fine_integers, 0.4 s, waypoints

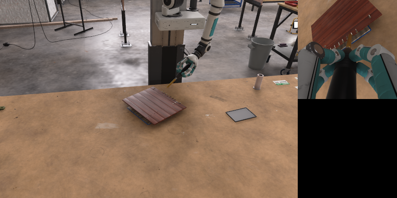R 409 -1 140, 47 -72 -52, -23 47 -85, 27, tips 0 -21 144, 18 -6 144, 12 16 144, -14 19 145, -23 -8 145. Base. Camera 1743 -397 864, -82 11 -56, 14 99 0
40860,-122,14025,-6389,24159,-13338,2690,0,-2078,14391,1773,-622,14389,1169,1642,14412,-1427,1857,14464,-2292,-774,14513,0,0,0

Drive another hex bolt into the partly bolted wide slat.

38458,1417,11675,-14404,22000,-17312,1169,-300,-393,13335,272,562,13387,-401,-89,13095,308,-1034,12059,1226,288,11744,-1,-9,-1
